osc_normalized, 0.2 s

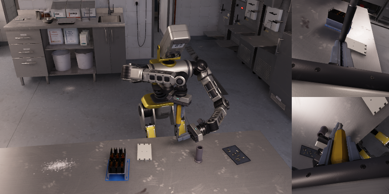R 482 -100 1068, 1 0 -100, -73 -69 0, 28. L 481 -88 901, 1 -97 -23, -100 -1 0, 3. Base. Camera 1615 -610 1864, -84 24 -49, 28 96 0

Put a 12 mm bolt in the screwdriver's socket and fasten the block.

[0.000, 0.000, 0.000, 0.001, 0.003, -0.072, 1.00, 0.000, 0.000, 0.000, 0.000, 0.000, 0.000, 0.99, 0.000, 0.000, 0.000]
